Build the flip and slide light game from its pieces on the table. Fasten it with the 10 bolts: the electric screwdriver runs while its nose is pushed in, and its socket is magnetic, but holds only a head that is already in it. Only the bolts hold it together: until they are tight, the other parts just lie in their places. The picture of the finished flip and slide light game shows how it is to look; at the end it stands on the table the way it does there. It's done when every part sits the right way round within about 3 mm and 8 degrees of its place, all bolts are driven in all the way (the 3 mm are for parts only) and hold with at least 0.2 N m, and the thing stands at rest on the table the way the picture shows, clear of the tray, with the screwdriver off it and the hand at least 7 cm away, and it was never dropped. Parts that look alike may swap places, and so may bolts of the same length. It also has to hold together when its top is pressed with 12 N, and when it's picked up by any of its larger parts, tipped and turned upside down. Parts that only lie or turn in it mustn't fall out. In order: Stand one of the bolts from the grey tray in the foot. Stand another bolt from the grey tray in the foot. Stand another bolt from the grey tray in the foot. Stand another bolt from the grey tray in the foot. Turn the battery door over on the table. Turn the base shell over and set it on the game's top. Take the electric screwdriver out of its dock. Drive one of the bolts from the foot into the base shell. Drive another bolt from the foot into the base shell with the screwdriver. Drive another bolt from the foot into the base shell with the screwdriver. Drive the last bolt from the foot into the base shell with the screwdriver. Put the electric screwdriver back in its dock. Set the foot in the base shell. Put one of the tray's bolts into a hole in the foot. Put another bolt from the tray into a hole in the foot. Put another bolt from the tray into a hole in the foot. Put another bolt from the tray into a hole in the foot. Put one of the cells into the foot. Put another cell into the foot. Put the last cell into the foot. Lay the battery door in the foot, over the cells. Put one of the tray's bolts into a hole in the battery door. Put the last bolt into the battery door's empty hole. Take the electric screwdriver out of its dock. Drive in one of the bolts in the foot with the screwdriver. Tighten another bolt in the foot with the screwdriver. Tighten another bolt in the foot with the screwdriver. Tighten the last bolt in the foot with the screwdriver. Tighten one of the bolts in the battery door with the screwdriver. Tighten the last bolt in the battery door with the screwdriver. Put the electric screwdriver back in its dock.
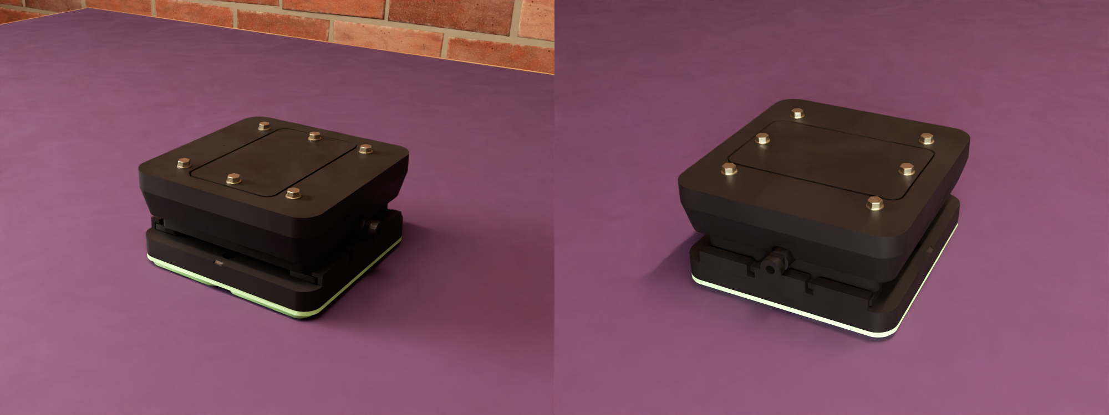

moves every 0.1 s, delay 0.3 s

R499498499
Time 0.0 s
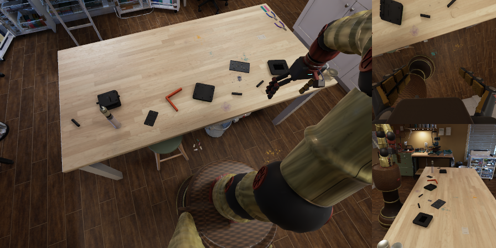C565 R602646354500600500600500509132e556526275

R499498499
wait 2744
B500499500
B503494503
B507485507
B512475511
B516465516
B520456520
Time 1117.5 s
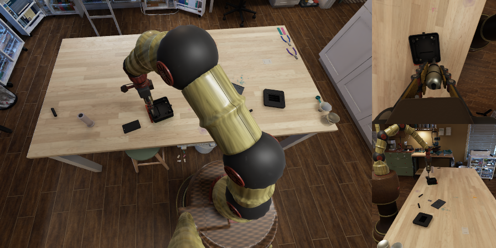C565 R448690369503600501534500406032e499552306

hold
hold
hold
hold
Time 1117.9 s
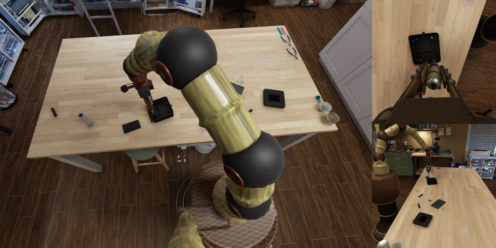C565 R448690369503600500534500406032e499552306

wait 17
R501499499
R501501499
R502503498
R503506497
R503507497
R502507497
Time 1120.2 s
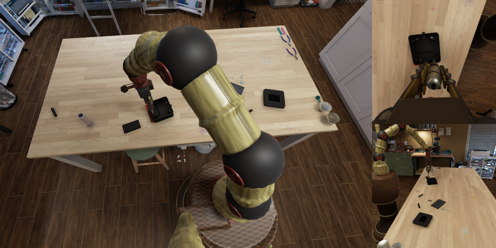C565 R448690369503600501534500406032e499553306

R502506497
hold
R503506497
R503506497
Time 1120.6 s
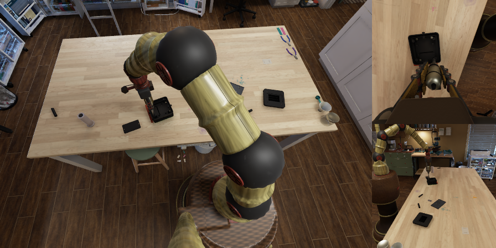C565 R448691369503600501534500406032e498553307

hold
R503507497
hold
hold
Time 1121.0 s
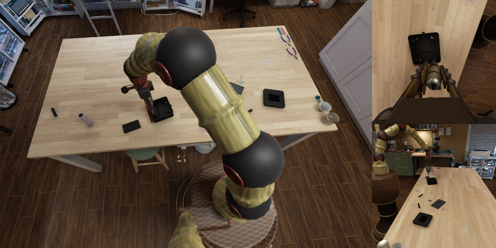C565 R448692369502600501534500406032e498553307

hold
R503507497
hold
R503507497
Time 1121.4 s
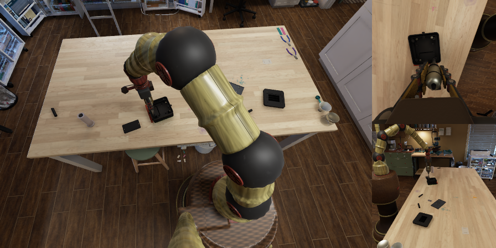C565 R448692369502600501534500406032e498553307

hold
R502508497
hold
hold
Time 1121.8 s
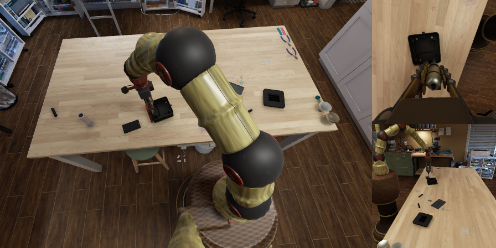C565 R448692369502600501534500406032e498553307

R503508497
hold
R503508497
hold
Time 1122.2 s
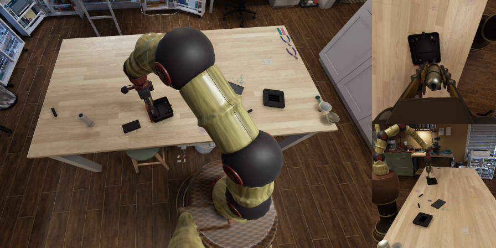C565 R448692370503600501534500406032e498554308

hold
hold
hold
hold
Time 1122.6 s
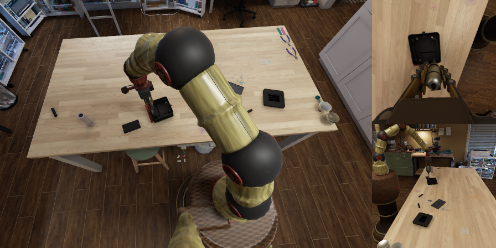C565 R448692370503600501534500406032e498554308

hold
hold
hold
hold
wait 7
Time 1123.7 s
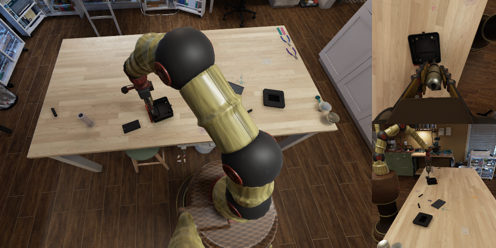C565 R448692370503600501534500406032e498554308

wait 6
R503507497
R503503497
R503500499499500500500
R501497501498500500500
R499496504496501499500
R497498508492500497500
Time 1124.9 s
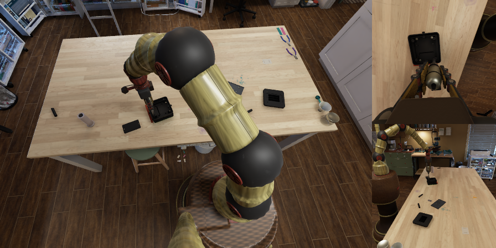C565 R448692369502600501534500406032e498554307

R496500514488500496500
R494502520484500495500
R494504523482500494500
R493508523482500494500
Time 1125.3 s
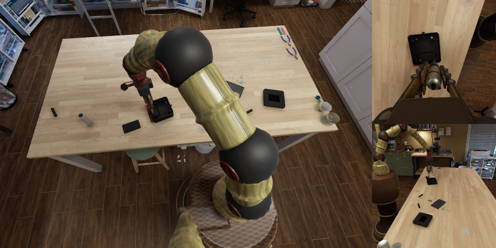C565 R447691371505600494533493406032e497556311

R494510521484500494500
R495508517488500496500
R496503513493500498500
R498496508
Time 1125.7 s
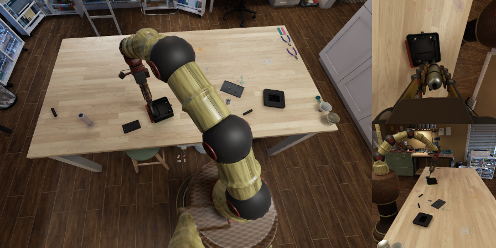C565 R444693381515592464530461413032e488582332

R499491504501500501500
R501490501
hold
hold
